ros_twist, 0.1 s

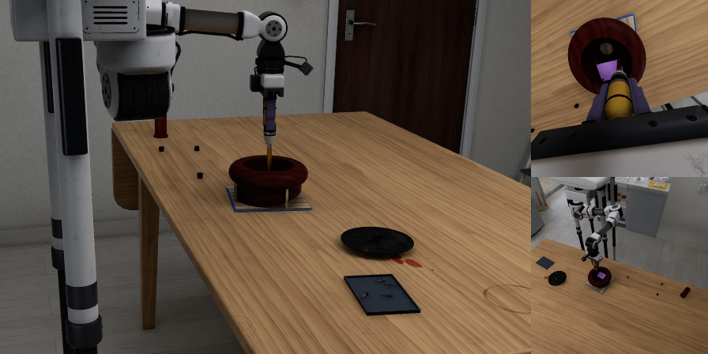R 606 323 959, 1 0 -100, -18 -98 -1, 29. Base. Camera 17 -1279 1347, 33 90 -29, 94 -33 3

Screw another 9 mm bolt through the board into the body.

twist: {linear: {x: 0.004, y: -0.016, z: 0.105}, angular: {x: 0.00, y: 0.00, z: 0.00}}
gripper: {position: 0.017}
cmd_vel: {linear: {x: 0.000, y: 0.000}, angular: {z: 0.00}}
